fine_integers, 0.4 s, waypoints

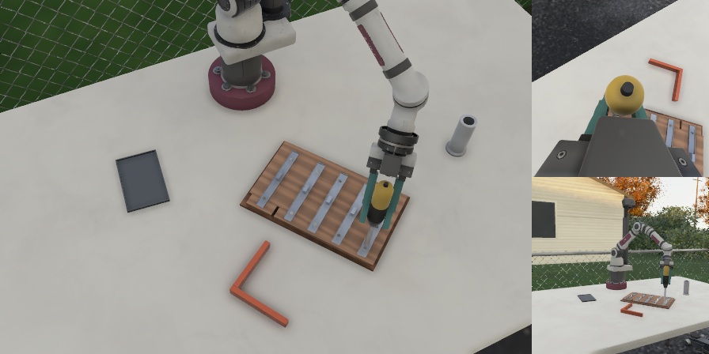R 553 37 159, 46 -42 -79, -68 -74 0, 33. Camera 942 -368 1071, -51 23 -83, 42 91 0
55309,3678,15926,25759,-10022,8941,3251

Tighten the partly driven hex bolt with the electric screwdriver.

51741,8738,16937,24957,-11301,8652,0
